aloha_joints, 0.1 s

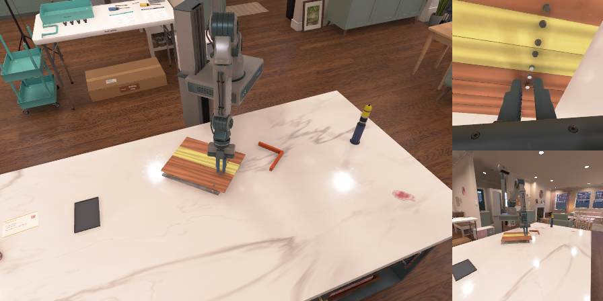R joints 69 51 0 115 17 -4 -13, 233 -476 59, 8 -29 -95, 96 28 0, 14. Torso joints 602. Base. Camera 631 -1258 1047, -30 64 -70, 91 42 -1
[1.206, 0.886, -0.008, 2.014, 0.305, -0.068, -0.225, 0.13, 0.602, 0.000, 0.000, 0.000]

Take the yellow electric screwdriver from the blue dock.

[1.183, 0.827, -0.024, 2.040, 0.308, -0.033, -0.221, 0.16, 0.602, 0.000, 0.000, 0.000]
